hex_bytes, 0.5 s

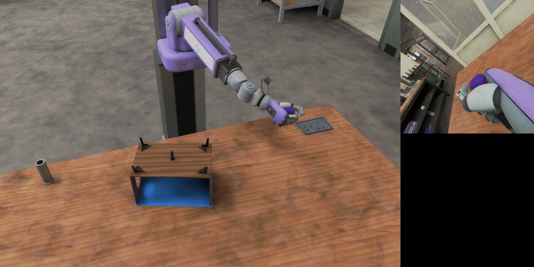R 374 778 1036, 98 19 10, 6 22 -97, 0, tips 36 65 102, 19 31 74, 5 29 74, -8 26 69, -20 27 69. Base. Camera 1031, -2 64 77, 100 3 0

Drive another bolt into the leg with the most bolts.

9ADA2E2FB6388DE692FFF80F8027FD80080080080D8127FE800800800800800800800800800
